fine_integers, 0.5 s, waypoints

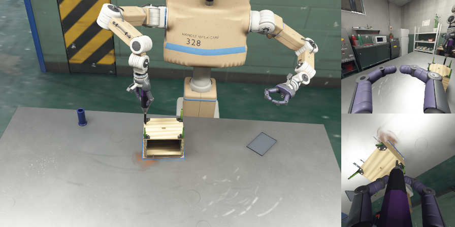R 378 -283 288, -8 7 -99, -65 -76 0, 27, tips 0 -26 146, 0 18 146. L 422 280 360, 71 -71 0, -71 -71 1, 5, tips 0 11 130, 0 -11 131. Base. Camera 1726 -138 1416, -75 -1 -66, -4 100 3
37798,-28277,28797,-29090,10767,1542,2675,0,-2571,14553,0,1764,14579,42157,28008,35971,17625,-7264,17532,537,0,1108,12991,0,-1090,13060,0,0,0

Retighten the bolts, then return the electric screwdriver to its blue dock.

37790,-28252,29242,-29088,10773,1553,1157,0,75,13452,0,-2043,12356,42151,28010,35969,17619,-7260,17533,528,0,1086,13011,0,-1070,13092,1,8,0
